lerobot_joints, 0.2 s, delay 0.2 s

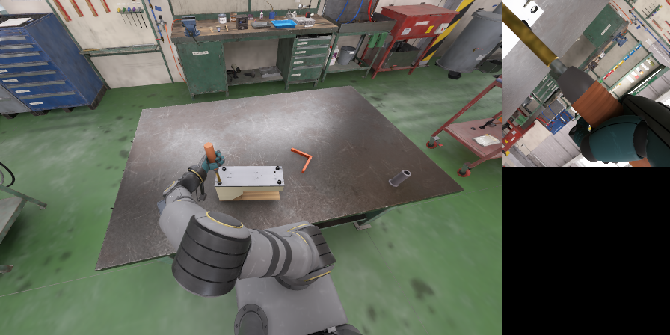R joints -95 40 -48 111 -64 69 45, 426 155 1068, 22 -97 -7, 97 23 -4, 0, tips 30 55 86, 16 30 59, 5 29 59. Torso joints 581. Base. Camera 11 146 1544, 58 -12 -80, -20 -98 0
{"j1.pos": -95.4, "j2.pos": 40.0, "j3.pos": -47.9, "j4.pos": 110.8, "j5.pos": -63.7, "j6.pos": 68.8, "j7.pos": 44.6, "grip.pos": 0, "thumb_x.pos": 29.9, "thumb_y.pos": 54.6, "thumb_z.pos": 85.8, "index_x.pos": 16.4, "index_y.pos": 29.9, "index_z.pos": 59.4, "middle_x.pos": 4.6, "middle_y.pos": 29.2, "middle_z.pos": 58.6, "t1.pos": 581.1, "forward.pos": 0.0, "left.pos": 0.0, "turn_left.pos": 0.0}

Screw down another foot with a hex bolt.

{"j1.pos": -95.0, "j2.pos": 40.4, "j3.pos": -47.7, "j4.pos": 110.7, "j5.pos": -63.6, "j6.pos": 68.3, "j7.pos": 45.0, "grip.pos": 0, "thumb_x.pos": 28.4, "thumb_y.pos": 58.5, "thumb_z.pos": 83.0, "index_x.pos": 17.7, "index_y.pos": 37.9, "index_z.pos": 46.4, "middle_x.pos": 4.5, "middle_y.pos": 39.1, "middle_z.pos": 46.9, "t1.pos": 581.2, "forward.pos": 0.0, "left.pos": 0.2, "turn_left.pos": 0.0}
